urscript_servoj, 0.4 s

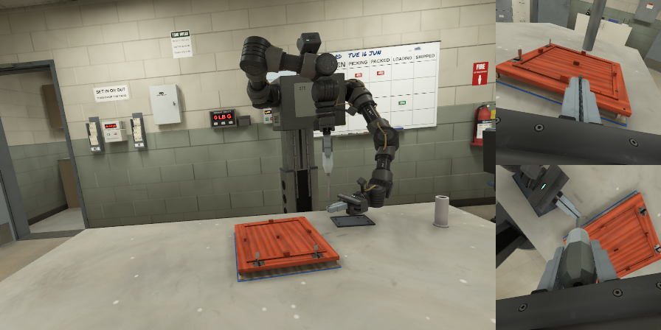R joints 107 21 -111 106 -71 11 112, 505 -153 315, 1 0 -100, 89 -46 0, 34. L joints 49 0 -125 43 42 30 -102, 503 -145 97, 11 -99 -7, -99 -11 0, 2. Torso joints 846. Base. Camera 1255 -586 428, -97 18 -16, 20 98 -9
servoj([1.8624, 0.3601, -1.9365, 1.8498, -1.2408, 0.1875, 1.9471]) # right
rq_move(176) # right
servoj([0.8480, -0.0008, -2.1755, 0.7498, 0.7362, 0.5233, -1.7760]) # left
rq_move(250) # left
set_torso([0.846])
set_base([0.000, 0.000, 0.0000])

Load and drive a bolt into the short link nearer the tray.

servoj([1.8357, 0.3618, -1.9441, 1.8520, -1.2310, 0.1581, 1.9470]) # right
rq_move(199) # right
rq_move(246) # left
set_base([0.000, 0.000, -0.0002])
